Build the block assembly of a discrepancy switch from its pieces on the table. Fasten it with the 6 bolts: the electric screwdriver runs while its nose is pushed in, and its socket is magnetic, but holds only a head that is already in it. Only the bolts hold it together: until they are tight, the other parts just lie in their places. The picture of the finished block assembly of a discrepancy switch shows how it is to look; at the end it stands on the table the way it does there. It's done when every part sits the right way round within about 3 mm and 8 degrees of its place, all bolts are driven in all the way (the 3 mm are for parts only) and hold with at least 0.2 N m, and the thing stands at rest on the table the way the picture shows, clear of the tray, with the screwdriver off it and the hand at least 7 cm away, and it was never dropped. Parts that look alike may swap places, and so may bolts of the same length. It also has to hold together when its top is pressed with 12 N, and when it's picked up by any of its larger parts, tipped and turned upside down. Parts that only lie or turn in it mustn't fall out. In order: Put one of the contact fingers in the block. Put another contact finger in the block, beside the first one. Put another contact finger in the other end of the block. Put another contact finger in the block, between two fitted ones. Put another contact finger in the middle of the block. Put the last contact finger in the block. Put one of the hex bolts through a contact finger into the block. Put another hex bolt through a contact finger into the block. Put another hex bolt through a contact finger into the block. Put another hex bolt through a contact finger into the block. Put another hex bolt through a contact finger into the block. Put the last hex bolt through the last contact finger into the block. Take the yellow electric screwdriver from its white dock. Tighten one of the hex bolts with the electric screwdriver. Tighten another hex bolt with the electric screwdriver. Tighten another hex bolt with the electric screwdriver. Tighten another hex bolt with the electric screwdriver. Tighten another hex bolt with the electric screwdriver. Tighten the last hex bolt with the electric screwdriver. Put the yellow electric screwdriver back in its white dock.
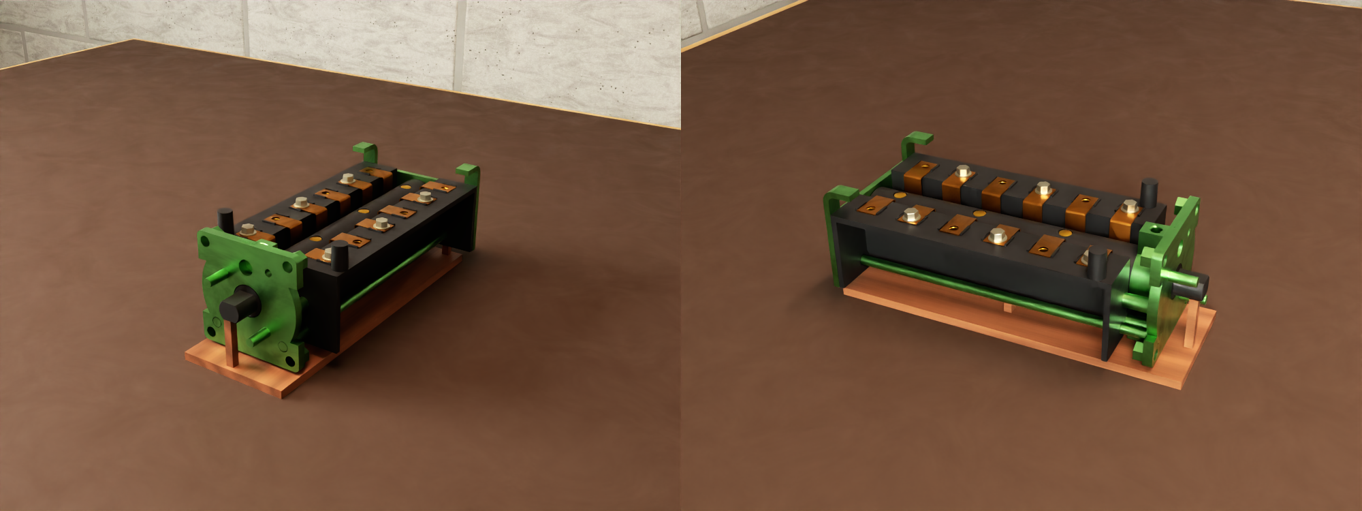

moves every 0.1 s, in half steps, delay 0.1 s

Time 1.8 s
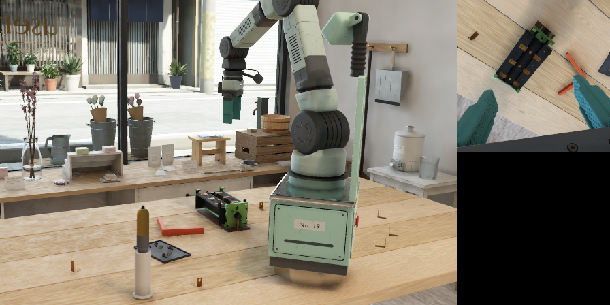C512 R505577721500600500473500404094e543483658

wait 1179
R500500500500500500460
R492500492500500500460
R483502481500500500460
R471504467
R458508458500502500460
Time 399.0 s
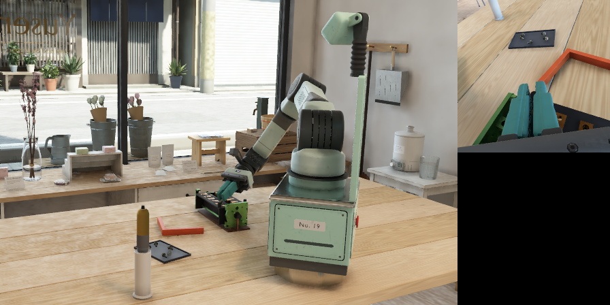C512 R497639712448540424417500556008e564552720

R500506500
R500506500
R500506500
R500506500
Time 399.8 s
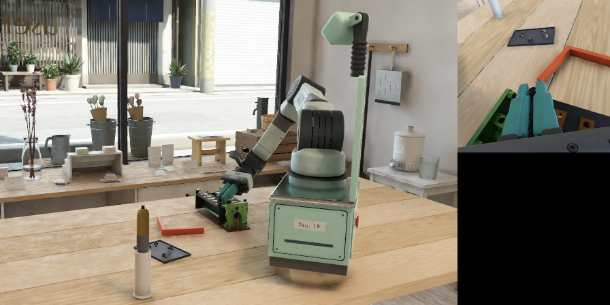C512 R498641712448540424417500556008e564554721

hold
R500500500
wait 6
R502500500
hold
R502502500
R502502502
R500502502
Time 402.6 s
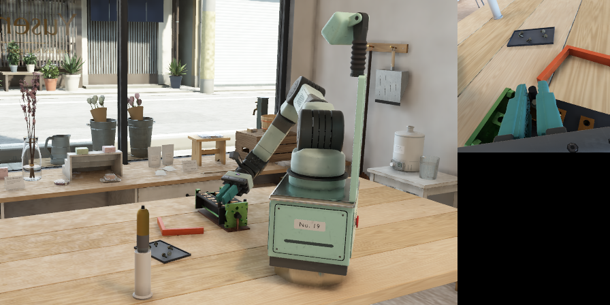C512 R497642713448540424418500557013e564554721

hold
hold
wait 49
R502494502500500500511
R504482506
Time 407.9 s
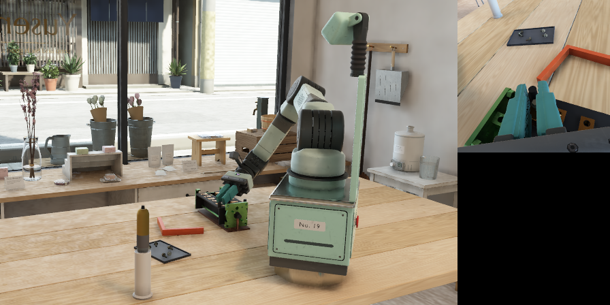C512 R498641713448540424418500557013e564554721

R498470502500494500500
R479464485504482498500
R465464471508468496500
R465470467512454494500
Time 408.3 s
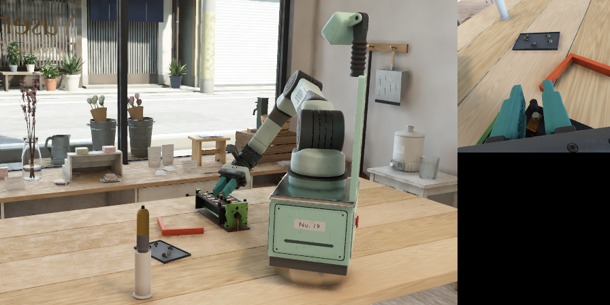C512 R494634710458543420411500546024e557548719

R469476469516442495500
R475484471518438495500
R477488471518436497500
R481492473516436499500
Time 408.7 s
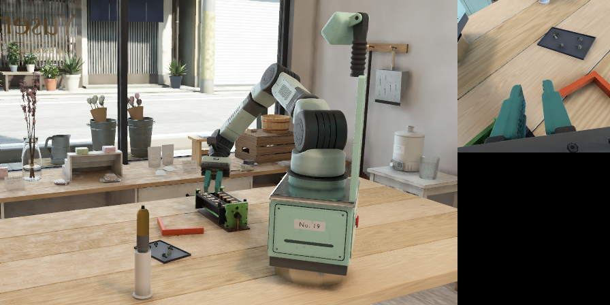C512 R488630704498554416400500502024e537543715

R483496477516438501500e427492473
R481496477518438503500
R481496477516438507500
R483498477516438507500
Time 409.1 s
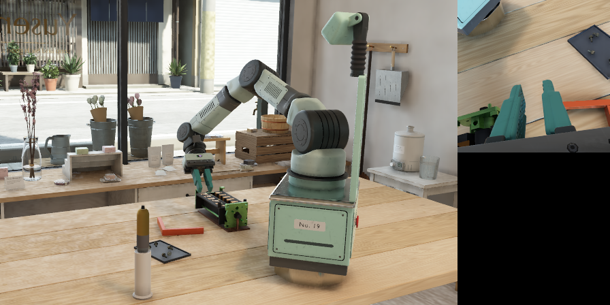C512 R484629699533565431410499457024e521541708

R487500476514438509500
R485500475514436511500e456474462
R485502477513436514500
R485502479511438514500
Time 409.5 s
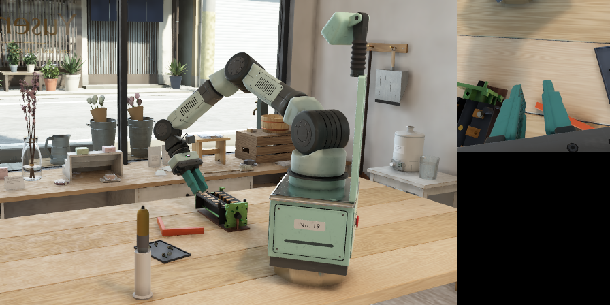C512 R481629694553574459439499420024e511535700

R485502479509438514500
R483500479507438516500
R485500481505440518500
R485502479503438518500e495466472
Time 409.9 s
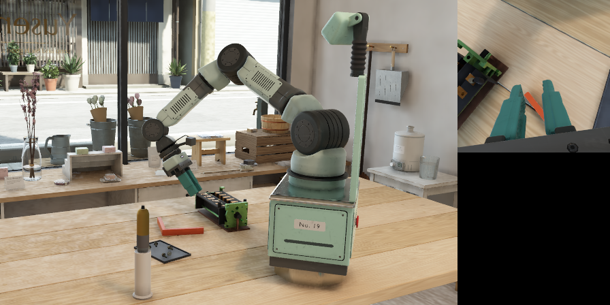C512 R478630689556582489482499402024e507528692

R483502481501438518500
R481502479499438518500
R483500479499440518500
R483500479497438516500e510474488
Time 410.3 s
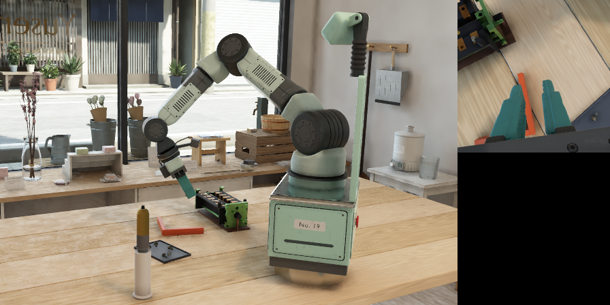C512 R474630685544589513528500404024e506521686

R481502477493438516500
R481506477491438516500
R483506477489438514500
R483506475486436513500
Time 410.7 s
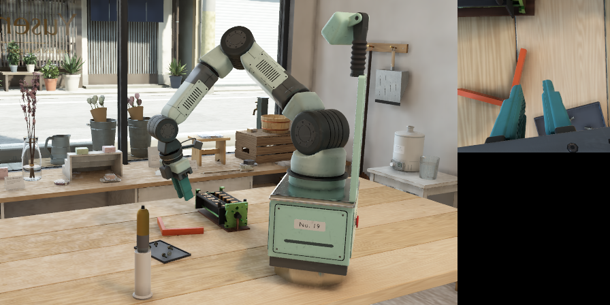C512 R470631679524594523569500427024e509517685

R483510477486438511500e517498513
R481514477484438511500
R483516479484440509500
R483520479484438505500
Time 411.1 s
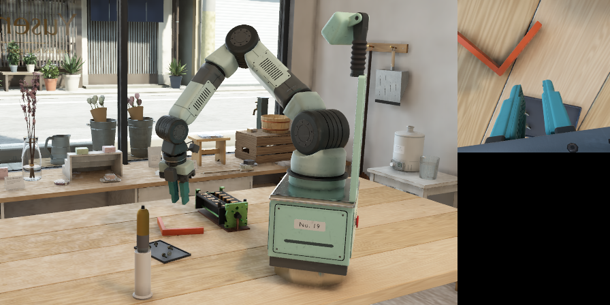C512 R466634674507598519594500466024e512517688

R483522479482438503500
R483524479482438503500e511534536
R485526479482438501500
R485528479482438499500
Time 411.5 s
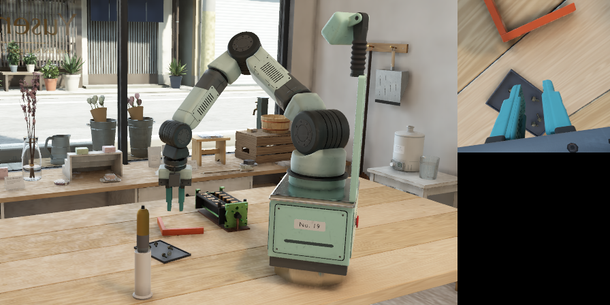C512 R463639670500600508599499513024e514524695

R487530478482438495500
R489532480484440493500e493560530
R489536478486442493500
R489538474488448492500
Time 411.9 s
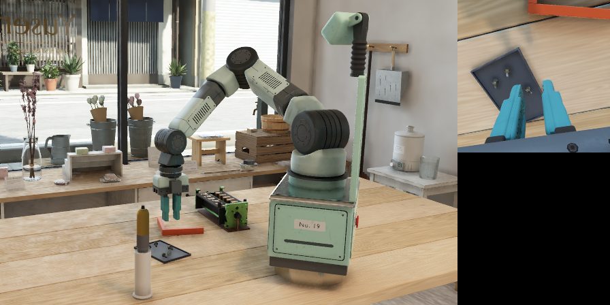C512 R460646665504600496583499555024e512536701

R487538470490458494500
R489542472494470496500
R493538478498482496500
R498530488498492498500e486530499
